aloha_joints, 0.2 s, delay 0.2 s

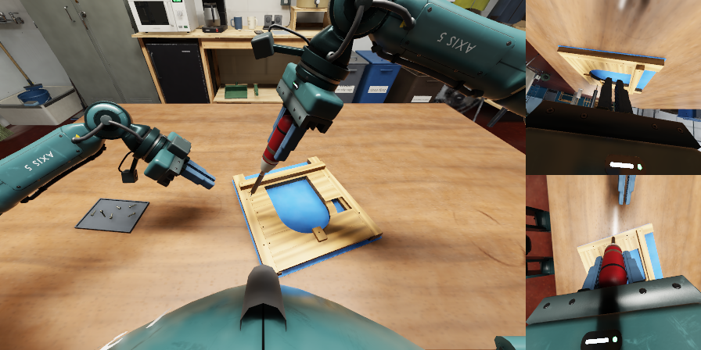R joints 100 33 -76 106 -70 85 -28, 401 -27 237, -1 38 -93, 97 24 9, 34. L joints 59 55 -53 111 -75 72 -36, 425 126 121, 0 -68 -73, 100 7 -6, 7. Torso joints 271. Base. Head 0 44. Camera 112 0 443, 72 0 -69, 0 -100 0
[1.023, 0.963, -0.929, 1.943, -1.304, 1.260, -0.630, 0.07, 1.751, 0.569, -1.322, 1.848, -1.226, 1.488, -0.489, 0.31, 0.271, 0.000, 0.000, 0.000, 0.001, 0.767]

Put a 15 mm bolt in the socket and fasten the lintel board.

[1.070, 1.102, -0.970, 1.946, -1.381, 1.444, -0.526, 0.08, 1.822, 0.457, -1.387, 1.941, -1.236, 1.592, -0.347, 0.00, 0.272, 0.000, 0.000, 0.000, 0.002, 0.767]
